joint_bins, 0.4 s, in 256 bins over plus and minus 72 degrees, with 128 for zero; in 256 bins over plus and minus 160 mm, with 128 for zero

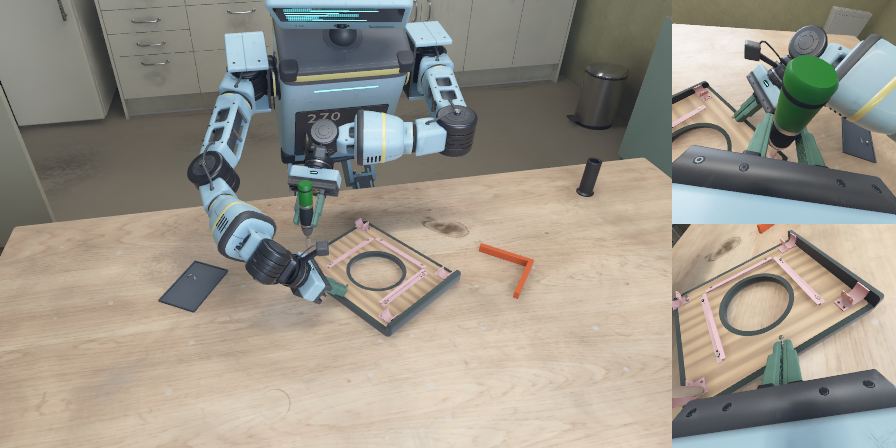R joints 97 23 -66 51 113 -79 95, 624 -105 36, -16 73 -66, 98 22 1, 2. L joints 114 -1 -92 101 -153 80 -97, 522 -162 163, 76 -34 -55, -42 -91 -1, 31. Torso joints 354. Base. Camera 1480 -264 876, -79 14 -60, 18 98 -1

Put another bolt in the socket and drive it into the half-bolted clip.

128 128 128 128 128 128 128 0 132 129 131 129 133 129 126 0 128 128 128 128
